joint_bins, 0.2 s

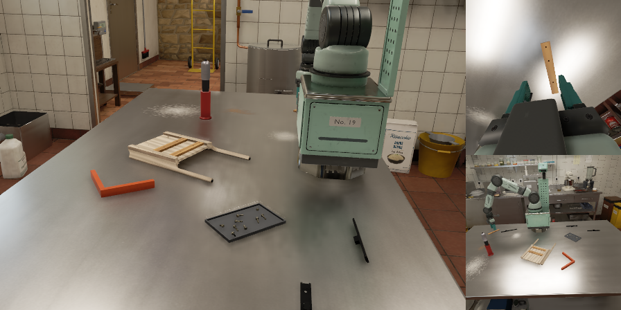R joints 83 55 -2 98 4 27 -42, 48 -527 60, 0 1 -100, -71 -70 -1, 60. Camera 167 1158 469, 9 -93 -36, -99 -11 3

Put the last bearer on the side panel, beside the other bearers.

135 131 130 125 125 128 119 162
